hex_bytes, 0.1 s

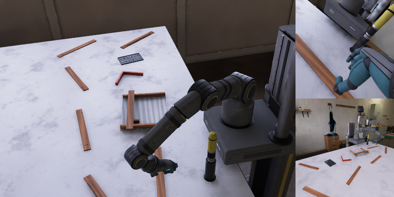R 0 983 841, -5 97 22, 97 -1 25, 29, tips 13 11 91, 13 69 91, 5 37 62. Base. Camera 1802, -4 59 80, 100 6 0

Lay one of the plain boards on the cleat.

85B7DD87B7DC81C89AA18800800800800800800800800800800800800
